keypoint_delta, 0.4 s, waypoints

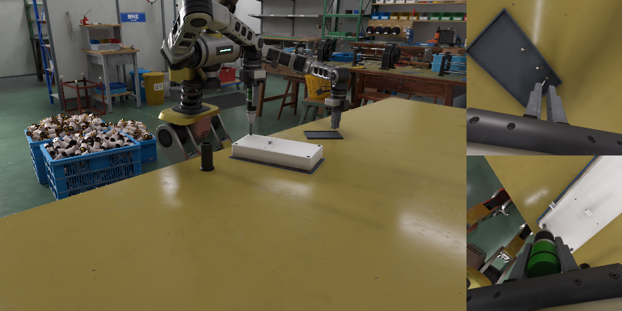R 68 312 1362, 0 100 0, 46 0 -89, 36. L 430 451 1523, 0 100 1, 78 -1 63, 10. Base. Camera 490, 0 36 93, 100 0 0

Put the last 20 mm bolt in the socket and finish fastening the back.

R499454500505500490496500508 L500528500497500502501500497 B500500500
